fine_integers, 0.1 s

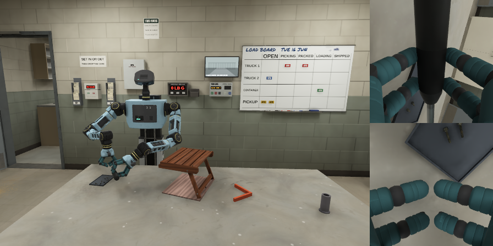R 438 -184 59, 0 0 -100, 53 -85 0, 4, tips 19 -10 109, 19 10 109, -19 10 109, -19 -10 109. L 611 -67 94, 42 -71 -57, 26 -51 82, 22, tips 19 19 130, 19 -19 130, -19 -19 130, -19 19 130. Base. Camera 1825 425 625, -98 -6 -18, -6 100 0
43840,-18355,5939,-30180,-8605,60,356,1856,-977,10858,1857,998,10923,-1857,1036,10888,-1857,-975,10891,61136,-6667,9423,21255,5442,3191,2164,1867,1927,12982,1857,-1857,13009,-1857,-1877,13021,-1857,1906,12984,0,0,0

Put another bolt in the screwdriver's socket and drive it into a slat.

44504,-18303,5868,-29499,-10687,74,329,1857,-1015,10859,1857,1046,10955,-1857,1046,10880,-1857,-1032,10889,59918,-3392,11360,21280,4617,4067,689,1827,-297,12066,1757,1717,10827,-1957,1812,10729,-1857,-1594,11084,11,-24,0
